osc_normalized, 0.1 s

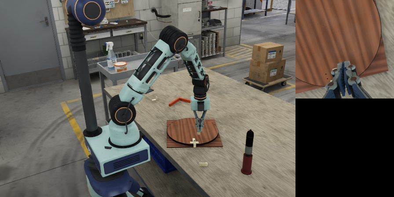R 484 68 839, 0 0 -100, 87 -50 0, 0. Base. Camera -315 -1018 1635, 38 83 -41, 90 -44 -6

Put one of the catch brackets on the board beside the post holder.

[-0.009, -0.013, -0.012, 0.000, 0.000, 0.000, 1.00, 0.000, 0.000, 0.000]
